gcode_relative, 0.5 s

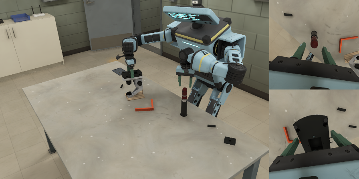R 511 -255 202, 0 1 -100, -33 -94 -1, 110. L 372 184 234, 0 0 -100, 57 -82 0, 56. Base. Camera 1374 1207 983, -46 -75 -48, -83 55 -6

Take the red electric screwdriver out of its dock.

T1 G91 G1 X-11.4 Y-6.4 Z32.5 A-0.5 B-0.2 C3.0 S109.9
T2 G91 G1 X0.8 Y-1.4 Z-29.3
